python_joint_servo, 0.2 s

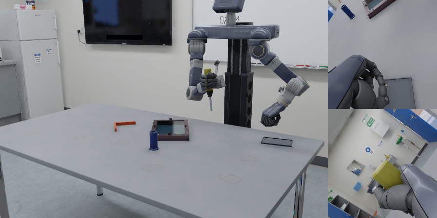R joints -29 27 -28 85 108 46 -16, 547 162 339, 64 76 14, 76 -65 7, 0, tips 36 65 102, 20 35 71, 5 33 71, -9 29 67, -21 29 64. L joints 101 48 -83 92 79 -86 -64, 345 386 76, -11 2 -99, -60 80 8, 0, tips 18 -40 106, 20 -52 108, 6 -45 63, -10 -43 56, -22 -42 51. Torso joints 587. Base. Camera 1998 937 602, -78 -58 -24, -59 81 -2
right.servo_j([-0.508, 0.467, -0.486, 1.492, 1.891, 0.799, -0.275])
right.gripper.move(0.000)
right.move_thumb(0.036, 0.065, 0.102)
right.move_index(0.020, 0.035, 0.071)
right.move_middle(0.005, 0.033, 0.071)
right.move_ring(-0.009, 0.029, 0.067)
right.move_little(-0.021, 0.029, 0.064)
left.servo_j([1.762, 0.840, -1.454, 1.610, 1.379, -1.509, -1.118])
left.gripper.move(0.000)
left.move_thumb(0.018, -0.040, 0.106)
left.move_index(0.020, -0.052, 0.108)
left.move_middle(0.006, -0.045, 0.063)
left.move_ring(-0.010, -0.043, 0.056)
left.move_little(-0.022, -0.042, 0.051)
torso.move(0.587)
base.move(0.000, 0.000, 0.000)

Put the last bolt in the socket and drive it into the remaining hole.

right.servo_j([-0.510, 0.470, -0.484, 1.495, 1.906, 0.802, -0.294])
right.move_thumb(0.034, 0.071, 0.098)
right.move_index(0.022, 0.045, 0.055)
right.move_middle(0.006, 0.045, 0.058)
right.move_ring(-0.010, 0.043, 0.052)
right.move_little(-0.023, 0.040, 0.045)
left.servo_j([1.848, 0.770, -1.447, 1.700, 1.300, -1.468, -0.966])
left.move_thumb(0.018, -0.045, 0.104)
left.move_index(0.021, -0.047, 0.105)
left.move_little(-0.021, -0.042, 0.051)
